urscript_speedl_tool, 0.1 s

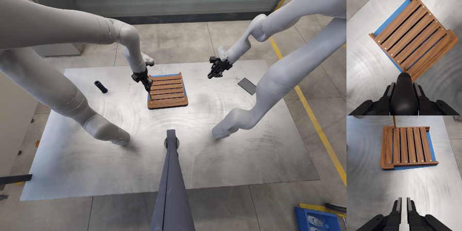R 248 608 522, -43 90 -2, -6 0 100, 10. L -168 591 441, 3 100 6, 80 1 -60, 36. Camera 800, 0 93 36, 100 0 0

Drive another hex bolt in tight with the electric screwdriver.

speedl(in_tool([0.000, 0.000, 0.000, 0.00, 0.00, 0.00]), a=5) # right
rq_move(227) # right
speedl(in_tool([-0.002, -0.003, 0.001, 0.00, 0.00, 0.00]), a=5) # left
rq_move(185) # left
